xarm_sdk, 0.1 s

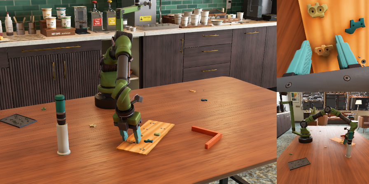R 251 -411 24, 5 35 -94, 99 -12 1, 46. Camera 664 -1599 605, -29 91 -30, 95 31 0
arm.set_servo_cartesian([250.9, -411.4, 24.2, 179.5, -20.4, 83.3])
arm.set_gripper_position(416)

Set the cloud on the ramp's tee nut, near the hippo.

arm.set_servo_cartesian([249.5, -411.3, 29.2, 179.9, -20.0, 82.6])
